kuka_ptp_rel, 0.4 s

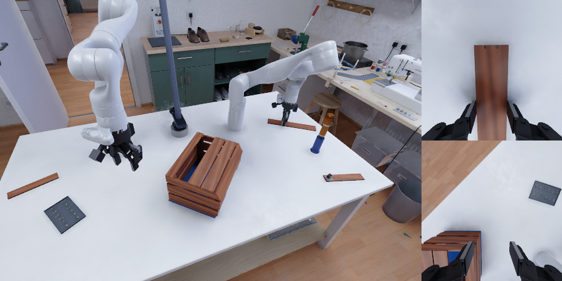R joints 53 23 66 91 -21 79 -26, 471 -280 303, 0 0 -100, -67 -74 0, 59. L joints -32 57 73 133 -74 57 -80, 125 639 24, 0 0 -100, -81 58 0, 48. Camera 1016 -216 807, -71 29 -64, 36 93 3

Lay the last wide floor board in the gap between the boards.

L: PTP_REL {A1 1.12, A2 -1.99, A3 2.20, A4 -0.37, A5 3.37, A6 0.53, A7 -2.03}
L: GRIP(38.7)
